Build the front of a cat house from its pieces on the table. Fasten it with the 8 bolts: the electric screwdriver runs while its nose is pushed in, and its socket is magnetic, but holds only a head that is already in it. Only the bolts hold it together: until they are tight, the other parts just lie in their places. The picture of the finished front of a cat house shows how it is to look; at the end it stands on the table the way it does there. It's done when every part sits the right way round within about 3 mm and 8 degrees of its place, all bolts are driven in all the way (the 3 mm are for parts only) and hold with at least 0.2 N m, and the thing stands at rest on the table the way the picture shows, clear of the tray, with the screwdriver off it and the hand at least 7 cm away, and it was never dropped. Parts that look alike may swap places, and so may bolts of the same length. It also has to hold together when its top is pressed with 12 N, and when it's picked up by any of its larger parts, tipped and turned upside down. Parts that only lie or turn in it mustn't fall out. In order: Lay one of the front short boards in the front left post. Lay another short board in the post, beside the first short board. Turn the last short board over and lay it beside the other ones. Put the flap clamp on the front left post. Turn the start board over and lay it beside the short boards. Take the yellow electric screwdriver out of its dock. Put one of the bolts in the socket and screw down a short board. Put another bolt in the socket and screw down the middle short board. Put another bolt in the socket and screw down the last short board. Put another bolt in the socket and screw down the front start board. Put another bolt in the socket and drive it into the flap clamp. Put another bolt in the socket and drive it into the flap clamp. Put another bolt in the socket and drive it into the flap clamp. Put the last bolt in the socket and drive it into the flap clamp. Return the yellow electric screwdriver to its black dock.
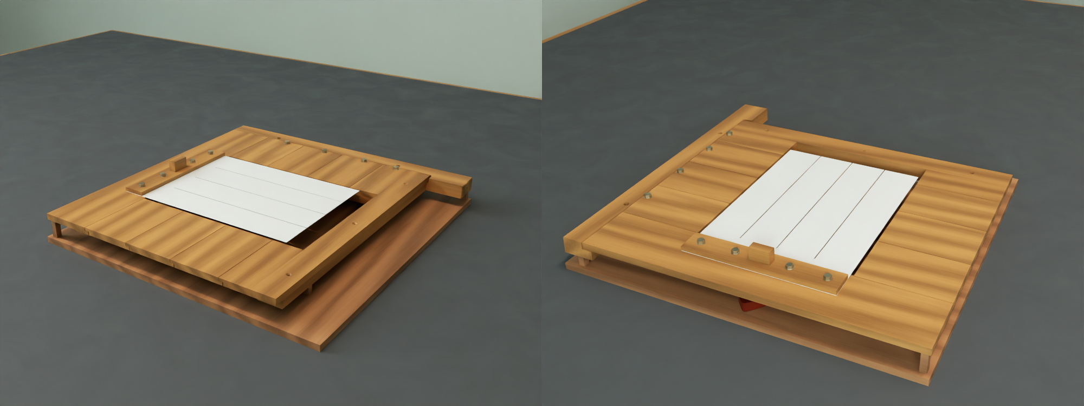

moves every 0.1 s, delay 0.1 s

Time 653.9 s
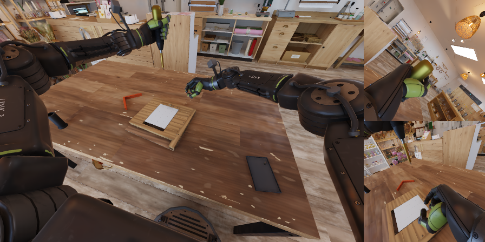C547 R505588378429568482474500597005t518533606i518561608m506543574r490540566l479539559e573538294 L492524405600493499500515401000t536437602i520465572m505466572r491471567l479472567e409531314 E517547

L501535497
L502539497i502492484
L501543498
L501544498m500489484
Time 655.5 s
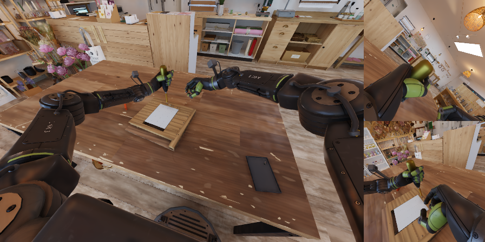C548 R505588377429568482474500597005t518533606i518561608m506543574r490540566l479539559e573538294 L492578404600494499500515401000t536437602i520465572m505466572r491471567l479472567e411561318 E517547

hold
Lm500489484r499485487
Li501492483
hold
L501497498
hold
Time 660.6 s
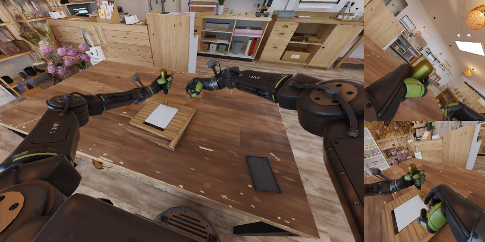C547 R505588378429568482474500597005t518533606i518561608m506543574r490540566l479539559e572538294 L492583405600495499500514401000t536437602i520465572m505466572r491471567l479472567e413563319 E517547

Li501492483
hold
hold
hold
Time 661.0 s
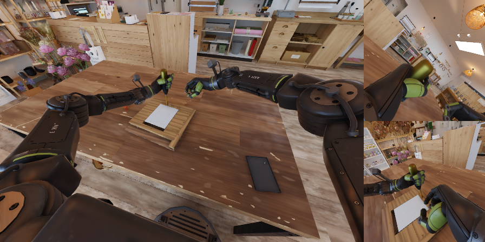C547 R505588378429568482474500597005t518533606i518561608m506543574r490540566l479539559e572538294 L492583405600495499500514401000t536437602i519465572m505466572r491471567l479472567e413564319 E517547

hold
L500503499
hold
hold
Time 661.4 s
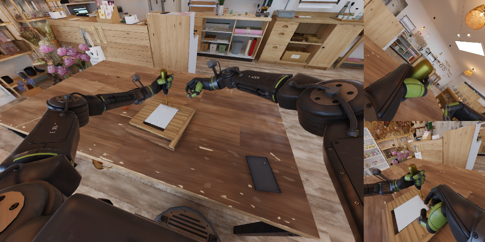C547 R505588378429568482474500597005t518533606i518561608m506543574r490540566l479539559e572538294 L492583405600494499500514401000t536437602i519465572m505466572r491471567l479472567e413564319 E517547

hold
Lr498486487
L500503498
hold
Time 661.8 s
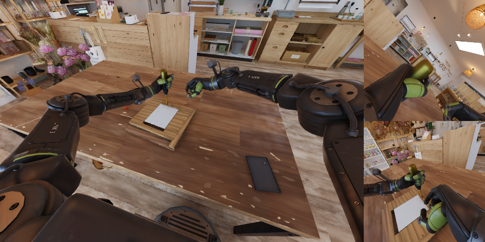C547 R505588378429568482475500597005t518533606i518561608m506543574r490540566l479539559e572538294 L492583405600495499500514401000t536437602i519465572m505466572r491471567l479472567e413564319 E517547

hold
Ll499489481
hold
L500503499
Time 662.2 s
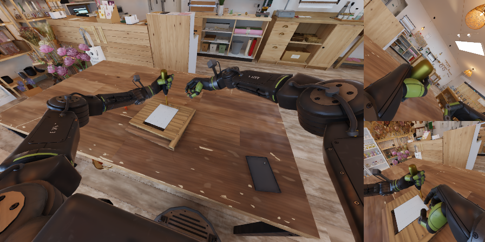C547 R505588378429568482474500597005t518533606i518561608m506543574r490540566l479539559e572538294 L492583405600495499500515401000t536437602i519465572m505466572r491471567l479472567e413564319 E517547

hold
hold
hold
L500503498500501500500
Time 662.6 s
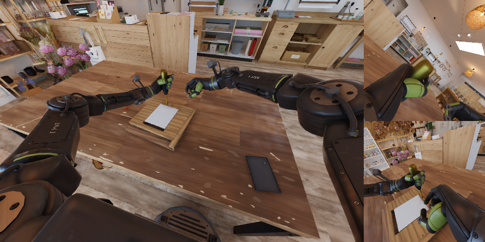C547 R505588378429568482474500597005t518533606i518561608m506543574r490540566l479539559e572538294 L492584405600495500500514401000t536437602i519465572m505466572r491471567l479472567e413564319 E517547

hold
hold
hold
hold
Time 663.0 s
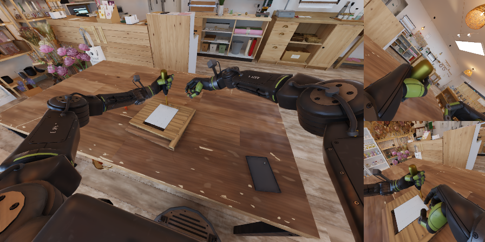C547 R505588378429568482474500597005t518533606i518561608m506543574r490540566l479539559e572539294 L492584405600495499500514401000t536437602i519465572m505466572r491471567l479472567e413564319 E517547

hold
Li502492484
Le498552485
Ll500489480
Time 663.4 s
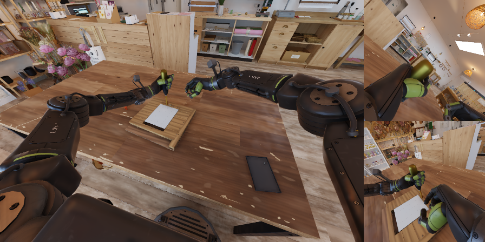C547 R505588378429568482474500597005t518533606i518561608m506543574r490540566l479539559e572539294 L492584405600495498499515401000t536437602i520465572m505466572r491471567l479472567e413564319 E517547

hold
hold
hold
Lr499485488
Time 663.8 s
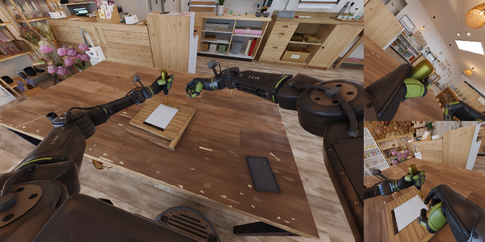C547 R505588378429568482475500597005t518533606i518561608m506543574r490540566l479539559e572539294 L492584405600495499499515401000t536437602i520465572m505466572r491471567l479472567e412576315 E517547

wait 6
Ll499489480
hold
Lr498486487
hold
Li501492483
hold
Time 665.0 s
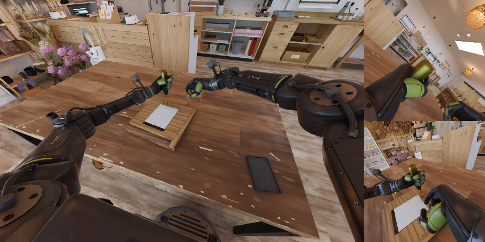C547 R505588378429568482474500597005t518533606i518561608m506543574r490540566l479539559e572539294 L492584405600494499500514401000t536437602i520465572m505466572r491471567l479472566e412577315 E517547

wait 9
Li502492483r498485488
hold
hold
hold
hold
hold
L500502499500499500500
L500501500500497500500
L500499500500496500500
L500497500500497500500
L500494500500498500500
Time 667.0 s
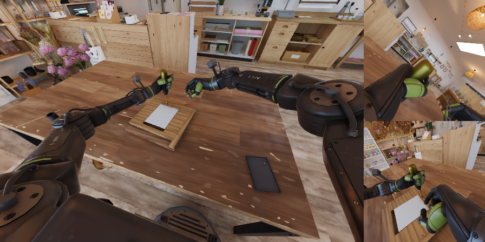C547 R505588378429568482474500597005t518533606i518561608m506543574r490540566l479539559e572539294 L492584406600495502503514401000t536437602i520465572m505466571r491471567l479472566e412577315 E517547

L500492499
L500489498
hold
hold
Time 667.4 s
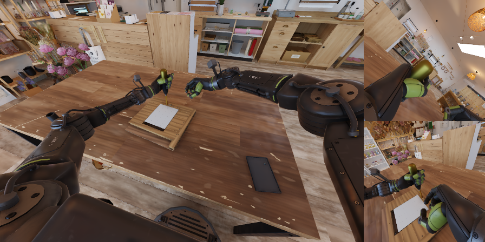C548 R505589377429568482475500597005t518533606i518561608m506543574r490540566l479539559e573538293 L492583405600494504505513401000t536437602i520465572m505466571r491471567l479472566e411577313 E517547

hold
hold
Ll500489481
hold
hold
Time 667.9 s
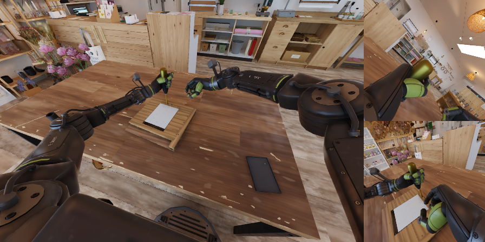C548 R505588377429568482475500597005t518533606i518561608m506543574r490540566l479539559e573538294 L492581405600493504505513401000t536437602i520465572m505466571r491471567l479472566e411577313 E517547

L501497498m500489483
L501498498
L501499498
L501500498
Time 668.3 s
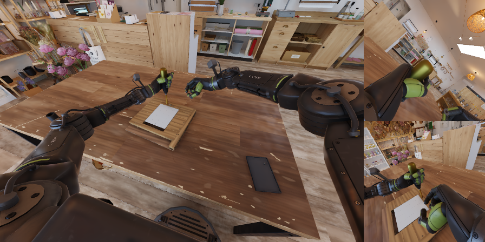C548 R505588377429568482474500597005t518533606i518561608m506543574r490540566l479539559e573538294 L492581406600493504505514401000t536437602i520465572m505467571r491471567l479472567e411577314 E517547

L501503498
L501503498
L501502498
L501501498m500489484
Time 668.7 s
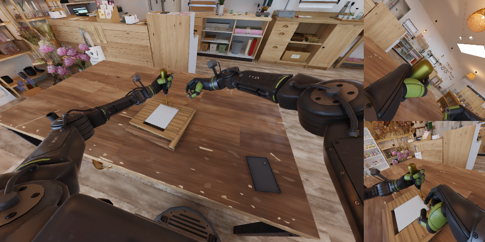C548 R505588378429568482474500597005t518533606i518561608m506543574r490540566l479539559e573538294 L492583406600494504505514401000t536437602i520465572m505467571r491471567l479472567e411578314 E517547

hold
L500502499
L500502499
L500502499
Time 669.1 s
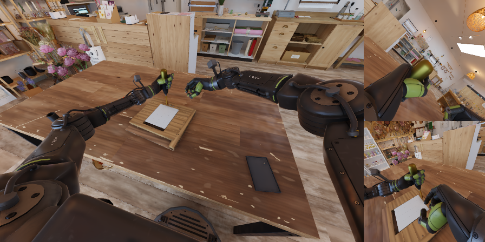C547 R505588378429568482474500597005t518533606i518561608m506543574r490540566l479539559e573539294 L492583406600494504505514401000t536437602i520465572m505467571r491471567l479472567e411578314 E517547

hold
hold
Li501492484
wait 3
L500501499500498500500
L500500500500496500500
L500497500500496500500
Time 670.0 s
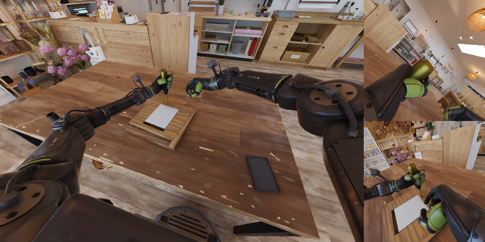C547 R505588378429568482474500597005t518533606i518561608m506543574r490540566l479539559e572539294 L492583406600494506506514401000t536437602i519465572m505466571r491471567l479472567e411578314 E517547

L500493500
L501492499
L501492498
hold
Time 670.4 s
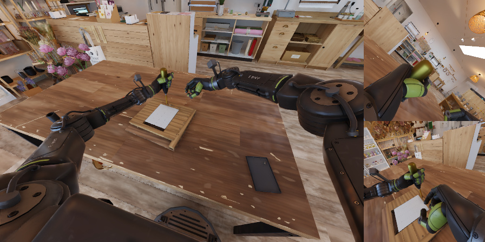C548 R505589378429568482474500597005t518533606i518561608m506543574r490540566l479539559e573539294 L492582406599494508509514401000t536437602i519465572m505466571r491471567l479472567e411579313 E517547

hold
hold
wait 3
L501496498
L501489498
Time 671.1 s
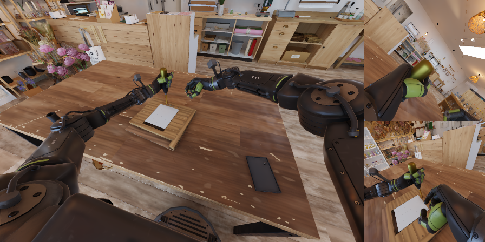C548 R505588378429568482474500597005t518533606i518561608m506543574r490540566l479539559e573538294 L492581406599493508509514401000t536437602i519465572m505466571r491471567l479472567e411579313 E517547

L501479498
L501468498i502492483
Rt499504500i500496500 L501463498
R506501494500499501500t500502499i500498499r500500499 L501474498
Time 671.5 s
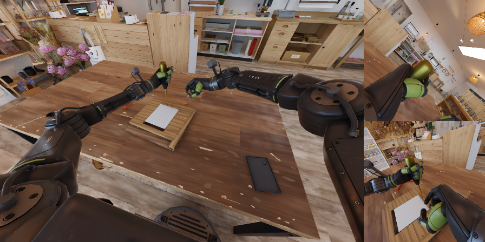C548 R505588377429568482474500597004t518533606i518561608m506543574r490540566l479539559e573538294 L492572406599493508509514401000t536437602i520465572m505467571r491471567l479472567e409575313 E517547

R513504490500497501500t500504498i500496498m500500497r500500497l500500498 L501488498
R524508484499493502500t501503498i501497498l500500497
R533512478499490504500t500503499m500500497r500500497 Ll499489481
R539515474499489504500t500502500m500500497r500500497l501500498
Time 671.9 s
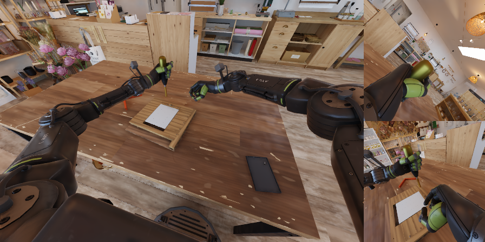C547 R512591373429567476468500595000t518537604i519557606m506543571r490540563l479539557e578540293 L492567406599493508509514401000t536437602i520465572m505467571r491471567l479472567e408572314 E517547

R541515472501488504500i500499500m500500497r500500497l501501498 Lr498486487
R542515471503488504500t500501500i500498500m500500497r500500497l501501498
R542516470504489503500t500501500m500500497r500500497l500500498
R542515471505491502500t500502500i500498500m500500497r500501497l500500498
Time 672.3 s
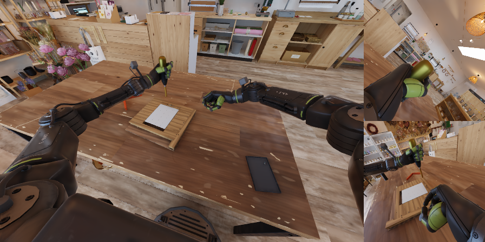C547 R530598361431563466453495588000t518539604i519555606m506543567r490540560l479540554e592547288 L492567406599494508509514401000t536437602i520465572m505467571r491471567l479472566e407572314 E517547

R542515471506492501500t499498502i499502502m500500507r500500507l500499502
R542515470508492499500r500502506
R542514470509493497500t500497502m500501507r500500506
R541514470509495496500m500501502l500500502
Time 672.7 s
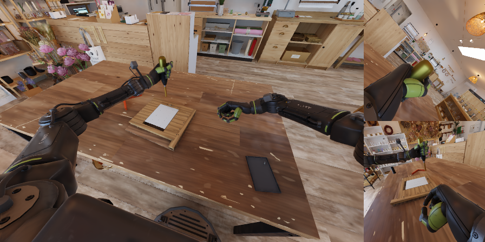C547 R548605349435567465442486581000t517538606i519557608m506543573r490541564l479539556e605552279 L492567406599494508509514401000t536437602i520465572m505467571r491471567l479472566e407572314 E517547

R540514470509496495500 Lm500489485
R541513470510496493500l500500502e523496474
R541513470510496490500l500500502 Le502502501
R540513470509497488500 L500497499
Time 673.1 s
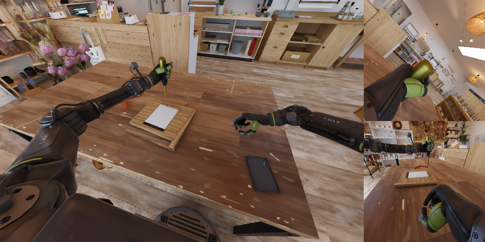C547 R566613337443577472436480575000t518537607i518557608m506543574r490540566l479539558e616553267 L492568406599494508509514401000t536437602i520465572m505466571r491471567l479472566e407572314 E517547

R539516468508498487500
R538512471508498485500l500500501 Lr499485488
R536514471507498483500 Ll500489480
R534513473506498482500e512494470
